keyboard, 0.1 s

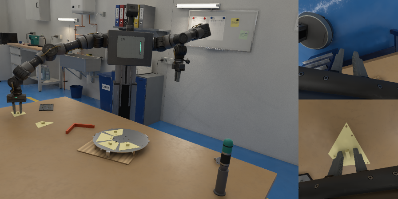R -853 579 1556, 0 100 1, -94 0 -35, 26. L 222 306 1703, 0 100 -2, 34 -1 -94, 22. Base. Camera 1353, 2 26 96, 100 -7 0

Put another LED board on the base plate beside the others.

R> x26
